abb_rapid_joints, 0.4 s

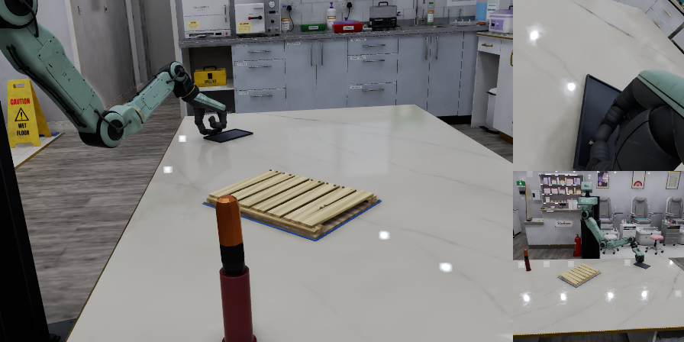R joints -74 29 84 -21 -81 32, 320 635 10, 2 2 -100, 77 63 3, 0, tips 22 48 128, 25 63 130, 8 52 83, -13 49 74. Torso joints 517. Base. Camera 870 -999 445, -23 92 -32, 97 22 -5
MoveAbsJ [-74.2,29.1,84.4,-21.4,-80.9,32.2], vmax, fine, tool0;
g_MoveTo 0.0;
Set_thumb [22.0,47.8,128.0];
Set_index [25.1,63.5,130.2];
Set_middle [8.5,51.7,83.3];
Set_ring [-13.2,48.7,74.2];
Set_torso [516.6];
Set_base [0.0,0.0,0.0];

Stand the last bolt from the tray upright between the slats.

MoveAbsJ [-74.2,29.2,84.5,-21.4,-81.1,32.1], vmax, fine, tool0;
Set_thumb [22.3,49.8,127.0];
Set_index [25.3,61.5,129.1];
Set_middle [8.5,52.7,80.3];
Set_ring [-13.3,49.7,72.0];
